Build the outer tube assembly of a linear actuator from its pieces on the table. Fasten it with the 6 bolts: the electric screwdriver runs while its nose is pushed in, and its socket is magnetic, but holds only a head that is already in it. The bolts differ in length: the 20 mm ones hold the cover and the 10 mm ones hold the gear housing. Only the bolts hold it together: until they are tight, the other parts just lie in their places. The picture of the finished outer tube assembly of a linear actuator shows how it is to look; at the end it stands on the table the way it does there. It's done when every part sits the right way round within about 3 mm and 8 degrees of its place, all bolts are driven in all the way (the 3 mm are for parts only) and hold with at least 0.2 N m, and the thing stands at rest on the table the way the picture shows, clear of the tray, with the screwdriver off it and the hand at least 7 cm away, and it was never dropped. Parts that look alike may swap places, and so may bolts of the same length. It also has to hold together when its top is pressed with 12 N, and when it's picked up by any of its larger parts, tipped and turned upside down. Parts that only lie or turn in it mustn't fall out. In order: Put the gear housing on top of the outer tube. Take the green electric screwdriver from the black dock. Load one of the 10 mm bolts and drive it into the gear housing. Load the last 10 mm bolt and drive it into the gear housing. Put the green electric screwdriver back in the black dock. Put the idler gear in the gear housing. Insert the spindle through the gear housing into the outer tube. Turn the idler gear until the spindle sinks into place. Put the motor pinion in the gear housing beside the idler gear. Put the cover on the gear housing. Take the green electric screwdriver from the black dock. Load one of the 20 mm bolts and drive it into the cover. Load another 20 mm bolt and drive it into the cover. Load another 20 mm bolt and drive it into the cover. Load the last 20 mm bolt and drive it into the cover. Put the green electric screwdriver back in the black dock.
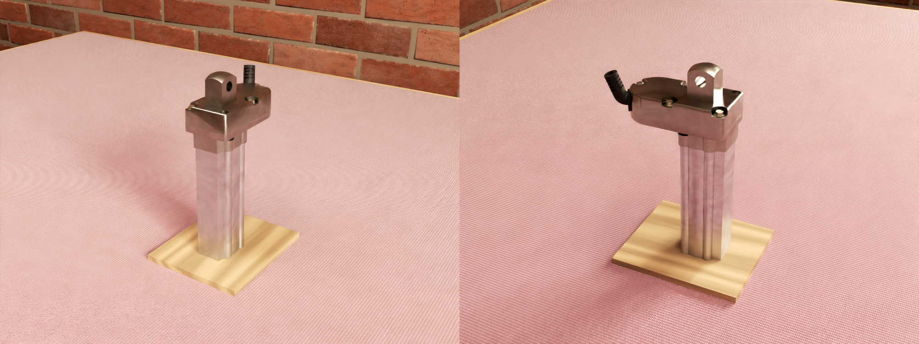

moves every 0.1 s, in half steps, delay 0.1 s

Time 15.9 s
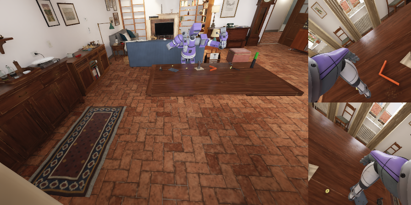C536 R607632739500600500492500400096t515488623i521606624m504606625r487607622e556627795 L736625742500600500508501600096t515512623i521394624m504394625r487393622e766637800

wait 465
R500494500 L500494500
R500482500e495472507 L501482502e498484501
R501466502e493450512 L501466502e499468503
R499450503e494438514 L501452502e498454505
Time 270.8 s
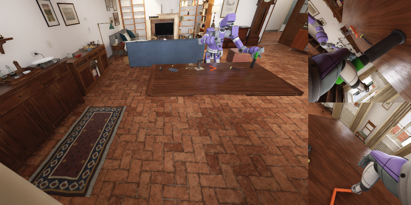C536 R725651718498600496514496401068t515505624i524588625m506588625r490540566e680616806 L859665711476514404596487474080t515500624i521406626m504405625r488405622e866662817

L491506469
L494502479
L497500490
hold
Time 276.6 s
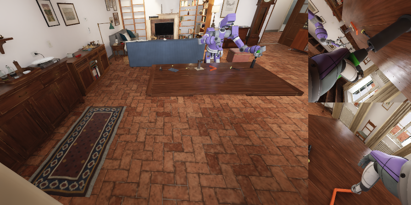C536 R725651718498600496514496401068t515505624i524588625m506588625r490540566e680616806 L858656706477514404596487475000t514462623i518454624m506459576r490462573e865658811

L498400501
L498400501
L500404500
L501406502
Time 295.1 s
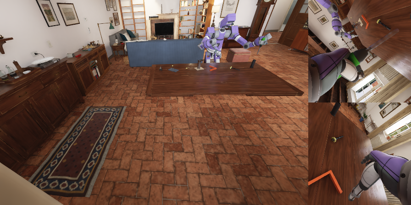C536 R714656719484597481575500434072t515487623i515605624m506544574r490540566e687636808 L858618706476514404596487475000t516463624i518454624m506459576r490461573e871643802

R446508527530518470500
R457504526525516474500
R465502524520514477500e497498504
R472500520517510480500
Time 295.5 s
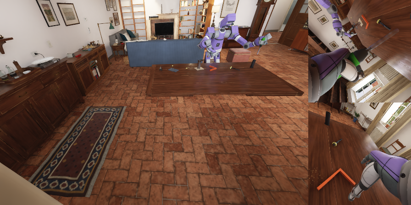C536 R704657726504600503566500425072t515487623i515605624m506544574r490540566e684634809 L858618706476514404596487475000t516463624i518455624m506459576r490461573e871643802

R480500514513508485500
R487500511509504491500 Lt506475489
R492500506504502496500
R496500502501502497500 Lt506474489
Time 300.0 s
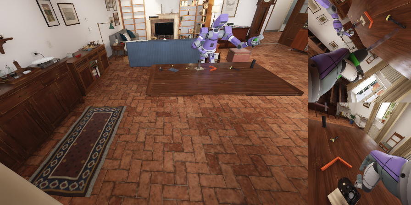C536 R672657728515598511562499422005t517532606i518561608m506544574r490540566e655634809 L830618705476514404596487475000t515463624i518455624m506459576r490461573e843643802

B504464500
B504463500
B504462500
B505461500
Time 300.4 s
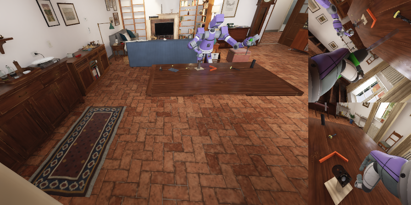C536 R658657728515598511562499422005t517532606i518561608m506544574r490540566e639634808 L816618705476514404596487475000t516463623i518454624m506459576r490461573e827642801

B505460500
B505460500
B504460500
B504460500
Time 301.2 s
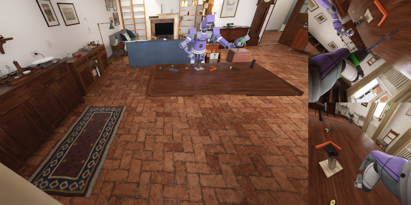C536 R624657727515598511562499422005t517532606i518561608m506544574r490540566e605634807 L782618704476514404596487475000t516463623i518454624m506459576r490461573e793642800

B505460500
B505461500
B504462500
B504462500
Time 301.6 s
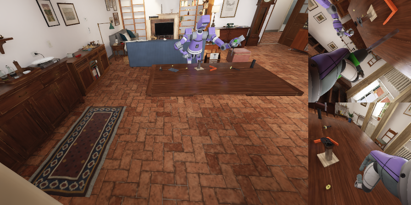C536 R604657726515598511562499422005t517532606i518561608m506544574r490540566e588634806 L762618703476514404596487475000t516463623i518454624m506459576r490461573e775642799

B504463500
B504465500
B504466500
B504468500
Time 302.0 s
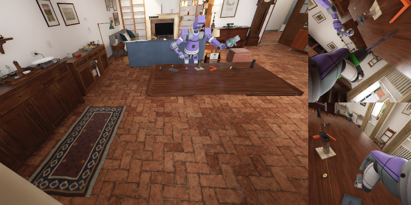C536 R588657726515598511562499422005t517532606i518561608m506544574r490540566e572634806 L746618702476514404596486475000t516463623i518454624m506459576r490461573e760642799

B504469500
B503471500
B503473500
B503474500
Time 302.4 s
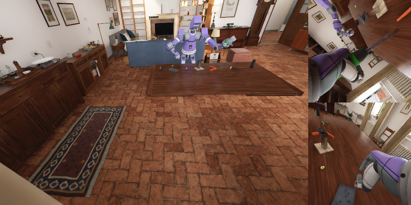C536 R575657725515598511562499422005t517532606i518561608m506544574r490540566e558634806 L733618702476514404596486475000t516463623i518454624m506459576r490461573e746642798

B503476500
B502479500
B502481500
B502483500
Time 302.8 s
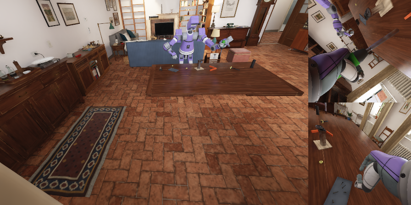C536 R565657725515598511562499422005t517532606i518561608m506544574r490540566e548634805 L723618702476514404596486475000t516463623i518454624m506459576r490461573e736642798

B502485500
B501488500
B501491500
B501493500
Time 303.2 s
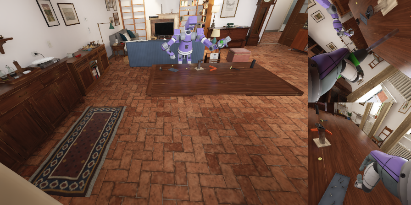C536 R559657725515598511562499422005t517532606i518561608m506544574r490540566e542634805 L717618701476514404596486475000t516463623i518454624m506459576r490461573e729642798

B501495500
hold
hold
hold
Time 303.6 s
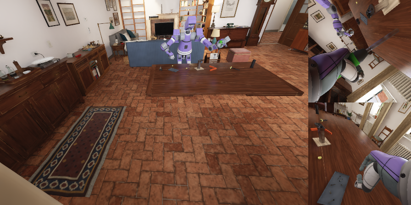C536 R556657724515598511562499422005t517532606i518561608m506544574r490540566e539634805 L714618701476514404596486475000t516463623i518454624m506459576r490461573e727642798

hold
hold
hold
hold
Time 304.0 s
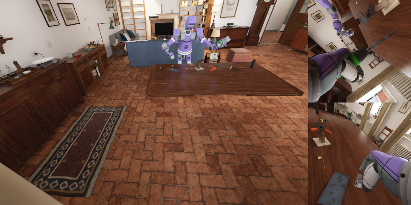C536 R556657725515598511562499422005t517532606i518561608m506544574r490540566e540634805 L714618701476514404596486475000t516463623i518454624m506459576r490461573e727642798

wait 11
R500506500
R500522500
R500546500
R500570500
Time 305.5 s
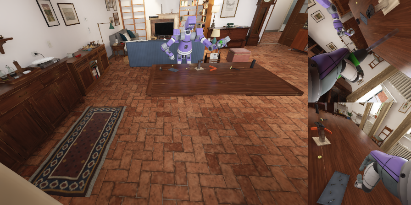C536 R556660725515598511562499422005t517532606i518561608m506544574r490540566e540634805 L714618701476514404596487475000t516463623i518454624m506459576r490461573e727642798

R500588500
R500598500
R500600500
R504596504
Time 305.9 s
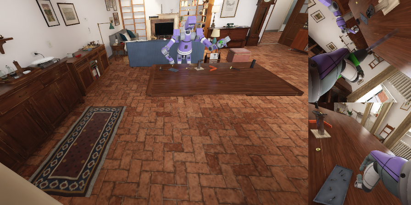C536 R556679724516598512562499422005t517532606i518561608m506544574r490540566e542641807 L714618701476514404596487475000t516463623i518454624m506459576r490461573e727642798

R508588507
R508564507
R507542505
R504520503
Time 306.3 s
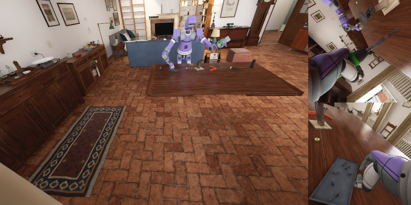C536 R558696726515598511562499422005t517532606i518561608m506544574r490540566e545647809 L714618701476514404596486475000t516463623i518454624m506459576r490461573e727642798

Lt507475490
hold
R500498500500502500500
hold
Lt506474489
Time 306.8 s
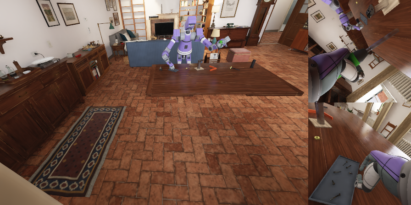C536 R558697726515598511562499422005t517532606i518561608m506544574r490540566e546648809 L714618701476514404596486475000t516463624i518455624m506459576r490461573e727642798

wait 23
Lt505474489
hold
hold
Lt506474489
hold
hold
hold
hold
hold
hold
hold
hold
hold
hold
hold
hold
hold
hold
hold
hold
hold
hold
R501502502
R508510507
R516518514500502500500
R520524517
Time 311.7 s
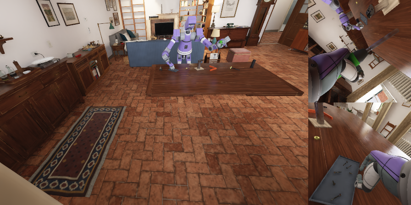C536 R559697726515598511562499421005t517532606i518561608m506544574r490540566e546649810 L714618701476514404596487475000t515463624i518455624m506459576r490461573e727642798

R520526517499502498500
R512524510499502498500
R504518504
hold
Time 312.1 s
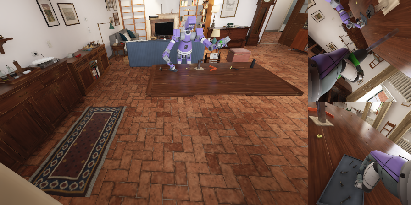C536 R563703729516598511560499420005t517532606i518561608m506544574r490540566e546653814 L714618701476514404596487475000t515463624i518455624m506459576r490461573e727642798

R500504500
hold
hold
hold
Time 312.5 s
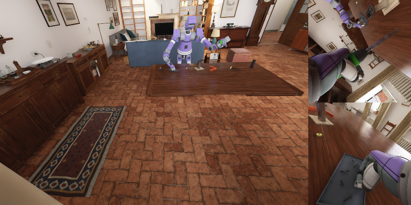C536 R563704729516598511560499420005t517532606i518561608m506544574r490540566e546654814 L714618701476514404596487475000t515463624i518455624m506459576r490461573e727642798

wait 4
R501502502
hold
R500504500 Lt507474489
hold
R500504500
Rt500500501 Lt506474489
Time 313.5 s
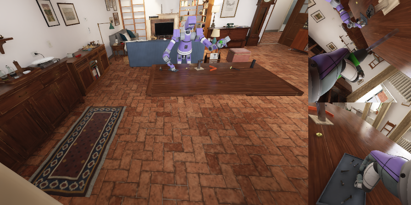C536 R563704729516598511560499420004t518533606i518561608m506544574r490540566e546654814 L714618701476514404596487475000t516463624i518455624m506459576r490461573e727642798

hold
Rt500504501i500497500
Rt500502499i500498499
Rt500504498i500496498m500500497r500500497
Ri501496498
Rt500502500m500500497r500500497
Rt500502500m500500497r500500497
R500502500m500500497
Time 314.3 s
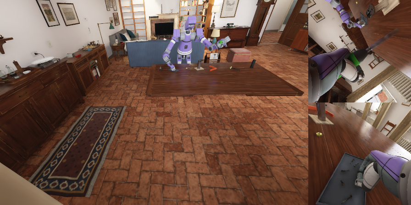C536 R563705729516598511560499420000t518537604i519556606m506543571r490540563e546654814 L714618701476514404596487475000t516463624i518455624m506459576r490461573e727642798

Rt500502500i500499500m500500497r500500497
R500502500i500499500m500500497r500501497
R500500500i500498500m500500497
Rt500501500m500500497r500501498
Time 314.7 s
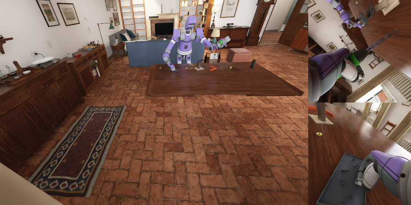C536 R563705729516598511560499420000t518539604i519555606m506544567r490541560e546654814 L714618701476514404596487475000t516463624i518455624m506459576r490461573e727642798

Rt500502500m500501498r500501498
Ri500499500
Ri500499500m500501499r500501499
R500496500i500498500
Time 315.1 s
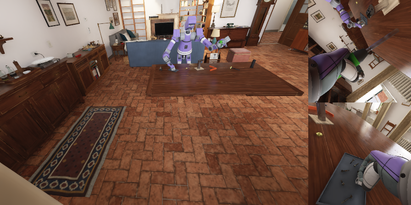C536 R563705729516598511560499420000t518540604i519554606m506544564r490542557e546654814 L714618701476514404596487475000t516463624i518455624m506459576r490461573e727642798

Rt500502500
R500502500
Ri500498499
Rt500503499 Li505523487
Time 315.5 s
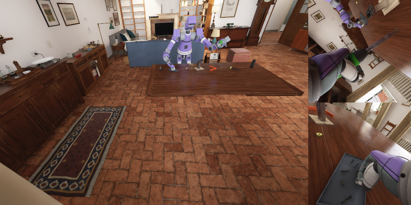C536 R563705729516598511560499420000t518540605i519553607m506545563r490543557e546654814 L714618701476514404596487475000t516463624i518455624m506459576r490461573e727642798

hold
hold
Li505524486
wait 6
Lt505474489
hold
hold
hold
hold
hold
Rt500502500
hold
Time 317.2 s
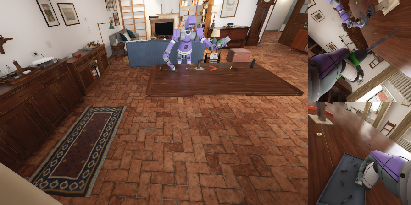C536 R563705729516598511560499420000t518540605i519554607m506545563r490543557e546654814 L714618701476514404596487475000t515463623i518454624m506459576r490461573e727642798

hold
hold
Ri501497498 Lt506474489
hold
hold
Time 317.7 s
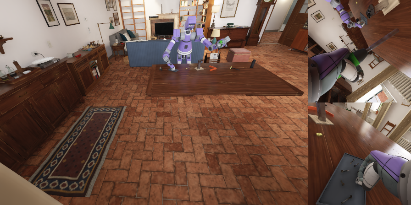C536 R563705729516598511560499420000t518540605i519554607m506545563r490543557e546654814 L714618701476514404596487475000t515463623i518454624m506459576r490461573e727642798

hold
hold
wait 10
Rt501502499
R500500500 L498498501
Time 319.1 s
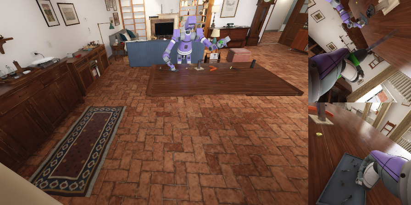C536 R563705729516598511560499420000t518540605i520554607m506545563r490543557e546654814 L714618701476514404596487475000t515463624i518454624m506459576r490461573e727642798

R500486500 L482496504
R500468500 L464492509
R500442500499502498500i500497499 L438488515502502499500
R504422503500502496500 L417482521
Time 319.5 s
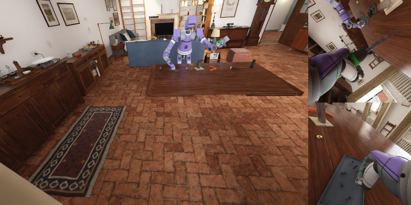C536 R563700729516598511560499420000t518540605i520554607m506545563r490543557e546653815 L709617702477514404596486475000t515463624i518454624m506459576r490461573e726644798

R513430505504506485500 L405480525500502500500
R522444505505512473500 L397478526501504502500
R529462506506514466500 L399480525
R532470506505514464500t500503499 L399478525500504500500
